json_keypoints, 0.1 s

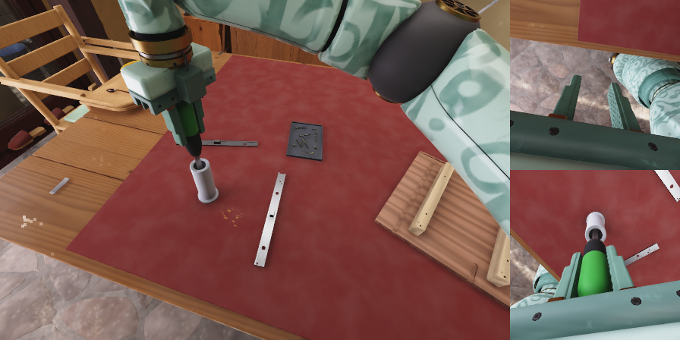R 522 61 955, 0 0 -100, 71 -70 0, 30. L 400 300 1017, 0 0 -100, -50 -87 0, 36. Base. Head -8 50. Camera 222 -10 1198, 64 -9 -77, -13 -99 0
{"right": {"points": [522.4, 60.7, 1075.2, 504.3, 78.7, 955.3, 540.2, 43.5, 955.1]}, "left": {"points": [400.3, 299.8, 1137.4, 386.0, 275.2, 1017.5, 413.9, 323.9, 1017.3]}, "base": [0.0, 0.0, 0.000], "head": [-0.133, 0.874]}

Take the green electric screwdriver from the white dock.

{"right": {"points": [523.2, 62.0, 1122.6, 508.6, 76.4, 1002.7, 537.4, 48.2, 1002.5]}, "left": {"points": [400.2, 300.0, 1137.3, 386.0, 275.4, 1017.4, 413.8, 324.1, 1017.2]}, "base": [0.0, 0.2, 0.000], "head": [-0.131, 0.874]}
